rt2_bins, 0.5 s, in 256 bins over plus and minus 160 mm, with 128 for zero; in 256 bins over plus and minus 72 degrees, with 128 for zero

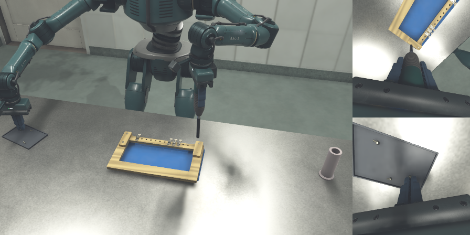R 511 -437 15, 0 -1 -100, 26 -97 1, 2. L 519 269 259, 0 0 -100, -91 -40 0, 35. Base. Camera 1361 393 832, -77 -18 -61, -23 97 0

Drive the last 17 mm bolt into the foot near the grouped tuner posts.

0 128 135 149 130 128 129 255 128 128 128 128 128 128 253 128 128 128
